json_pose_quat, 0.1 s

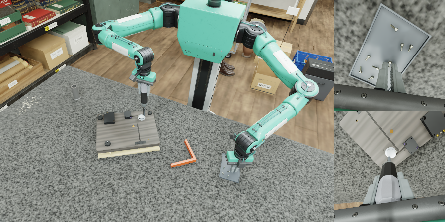R 547 -164 990, 0 0 -100, 8 -100 0, 32. L 635 373 775, 3 1 -100, -44 90 0, 6. Base. Camera 1359 272 1751, -67 -25 -69, -40 91 6
{"right": {"position": [0.547, -0.164, 0.990], "rotation": [0.001, 0.999, 0.042, 0.001], "gripper": 0.032}, "left": {"position": [0.635, 0.373, 0.775], "rotation": [0.014, -0.226, 0.974, 0.003], "gripper": 0.006}, "base": [0.000, 0.000, 0.000]}

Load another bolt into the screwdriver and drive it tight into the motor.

{"right": {"position": [0.546, -0.165, 0.987], "gripper": 0.022}, "left": {"position": [0.636, 0.373, 0.775], "gripper": 0.008}}
